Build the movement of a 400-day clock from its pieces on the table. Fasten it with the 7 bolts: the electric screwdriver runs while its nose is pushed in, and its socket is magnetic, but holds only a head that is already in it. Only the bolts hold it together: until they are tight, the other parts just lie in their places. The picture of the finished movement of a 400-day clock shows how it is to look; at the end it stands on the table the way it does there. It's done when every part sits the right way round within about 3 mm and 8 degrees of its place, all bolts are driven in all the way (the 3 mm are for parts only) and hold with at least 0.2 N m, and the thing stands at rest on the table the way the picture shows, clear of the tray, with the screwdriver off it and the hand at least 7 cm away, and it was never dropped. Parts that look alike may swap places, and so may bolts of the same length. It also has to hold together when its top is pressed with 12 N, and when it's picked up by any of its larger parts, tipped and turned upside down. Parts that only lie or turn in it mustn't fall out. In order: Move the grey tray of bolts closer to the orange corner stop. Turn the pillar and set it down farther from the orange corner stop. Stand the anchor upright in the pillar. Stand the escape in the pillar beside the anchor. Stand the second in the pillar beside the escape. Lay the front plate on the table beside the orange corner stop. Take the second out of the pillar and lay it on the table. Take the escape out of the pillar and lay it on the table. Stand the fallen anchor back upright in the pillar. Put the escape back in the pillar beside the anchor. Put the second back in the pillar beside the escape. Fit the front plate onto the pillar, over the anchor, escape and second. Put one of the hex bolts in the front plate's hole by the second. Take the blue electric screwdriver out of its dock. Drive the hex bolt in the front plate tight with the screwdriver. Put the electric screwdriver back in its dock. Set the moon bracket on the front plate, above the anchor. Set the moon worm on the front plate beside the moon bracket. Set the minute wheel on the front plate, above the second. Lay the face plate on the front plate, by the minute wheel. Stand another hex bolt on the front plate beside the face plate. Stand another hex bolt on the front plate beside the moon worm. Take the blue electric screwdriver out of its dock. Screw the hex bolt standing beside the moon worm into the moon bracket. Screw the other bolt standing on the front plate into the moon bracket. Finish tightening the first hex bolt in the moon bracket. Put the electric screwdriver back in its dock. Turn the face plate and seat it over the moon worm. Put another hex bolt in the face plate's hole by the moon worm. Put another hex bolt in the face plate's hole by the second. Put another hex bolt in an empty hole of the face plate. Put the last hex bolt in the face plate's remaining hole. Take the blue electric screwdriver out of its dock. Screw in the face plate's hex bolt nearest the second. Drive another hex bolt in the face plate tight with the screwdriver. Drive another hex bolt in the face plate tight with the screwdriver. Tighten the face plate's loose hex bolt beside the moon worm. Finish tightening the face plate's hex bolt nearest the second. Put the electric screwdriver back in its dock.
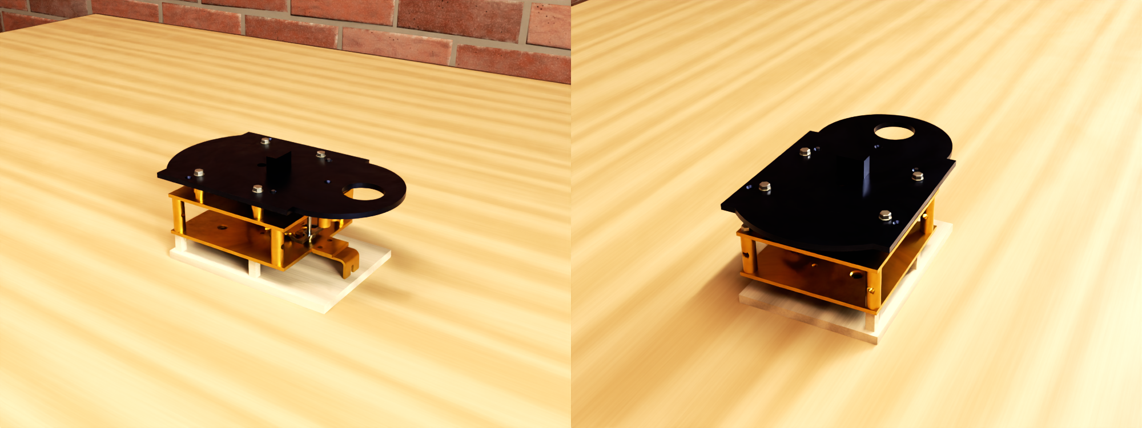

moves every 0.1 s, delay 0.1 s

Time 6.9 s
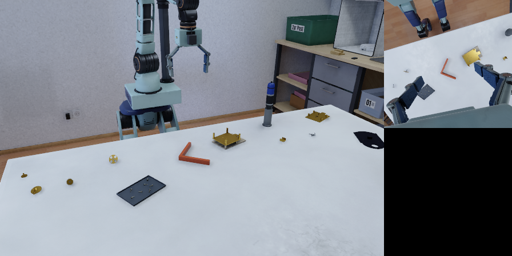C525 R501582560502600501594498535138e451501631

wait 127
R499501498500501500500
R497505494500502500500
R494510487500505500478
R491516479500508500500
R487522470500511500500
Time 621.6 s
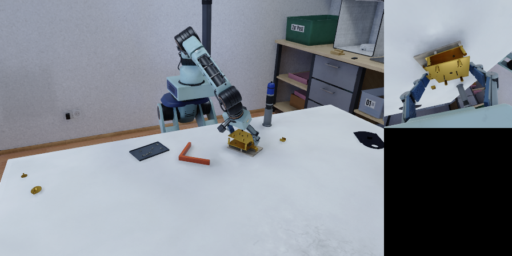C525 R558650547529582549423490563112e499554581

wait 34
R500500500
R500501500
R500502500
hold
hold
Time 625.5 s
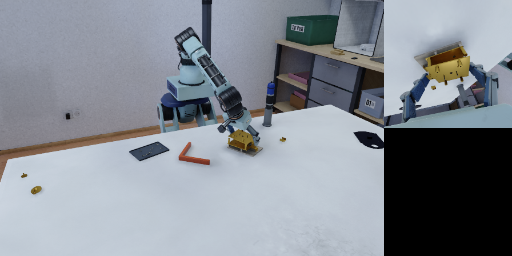C525 R558650546529582549423490563112e499554581

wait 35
R500500500
R500501500
hold
hold
hold
hold
hold
hold
hold
hold
hold
hold
hold
hold
hold
hold
hold
hold
hold
hold
hold
hold
hold
hold
hold
hold
hold
hold
hold
hold
hold
hold
R500500500
hold
R501500500
hold
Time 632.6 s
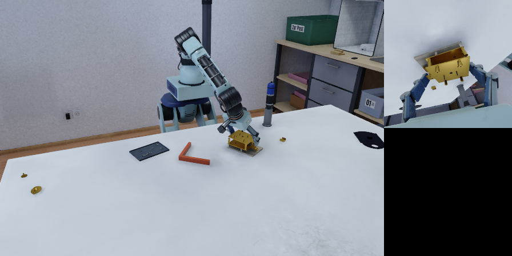C525 R558650546529582549423490563112e499554581

R502500500
R502499501
hold
R501500501
R501500501
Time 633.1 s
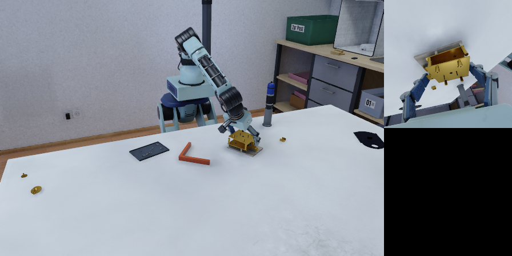C525 R558650547529582549423490563112e499554581

R501501501
hold
R500500501
hold
hold
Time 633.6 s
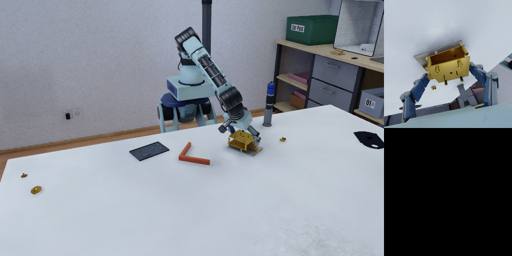C525 R559650547529582549423490563112e499554581

R500500500
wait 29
R500500500500499500500
R500500500499499500500
hold
hold
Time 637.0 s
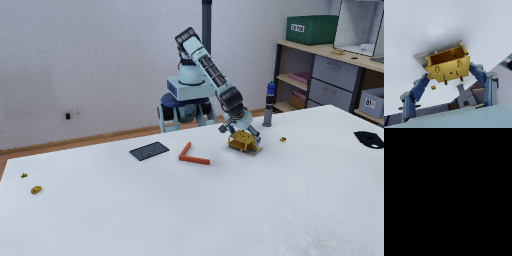C525 R559650547529582549422490562112e499554581

hold
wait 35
R500500500500499501500
hold
hold
hold
